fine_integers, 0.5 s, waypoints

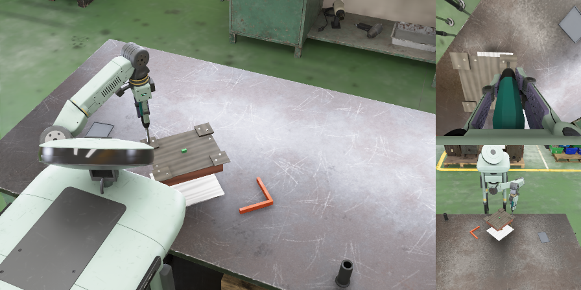R 657 206 328, 1 -1 -100, 70 71 0, 27. Base. Camera -470 -560 1448, 67 29 -69, 39 -92 -1
65680,20608,32823,11813,28977,-83,2669,0,0,0

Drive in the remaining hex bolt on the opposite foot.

65726,20567,32589,11809,28974,-91,32,0,2,0
